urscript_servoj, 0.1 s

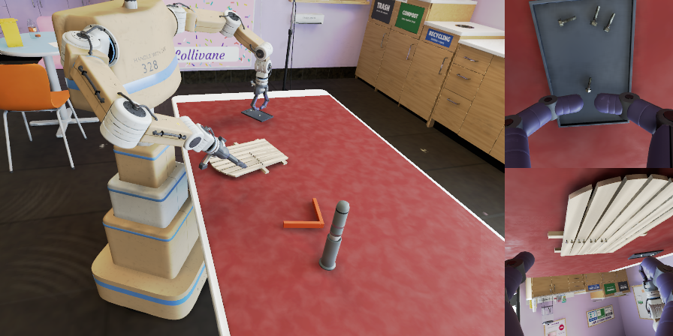R joints 71 40 -107 105 -15 -8 -9, 392 -57 107, 24 72 -65, -87 45 18, 110, tips 0 -64 146, 0 63 147. L joints 81 61 -115 69 -57 7 -19, 357 541 33, 0 0 -100, 51 86 0, 9, tips 0 13 129, 0 -13 130. Torso joints 531. Base. Camera 693 -1058 758, -18 81 -56, 97 25 6
servoj([1.2321, 0.6939, -1.8683, 1.8333, -0.2556, -0.1359, -0.1608]) # right
rq_move(33) # right
set_thumb([0.000, -0.064, 0.146]) # right
set_index([0.000, 0.063, 0.147]) # right
servoj([1.4127, 1.0688, -1.9990, 1.2075, -0.9913, 0.1184, -0.3381]) # left
rq_move(236) # left
set_thumb([0.000, 0.013, 0.129]) # left
set_index([0.000, -0.013, 0.130]) # left
set_torso([0.531])
set_base([0.000, 0.000, 0.0000])

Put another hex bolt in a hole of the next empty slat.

servoj([1.3643, 1.0777, -1.9095, 1.1947, -1.0301, 0.0925, -0.0123]) # left
set_index([0.000, -0.012, 0.130]) # left
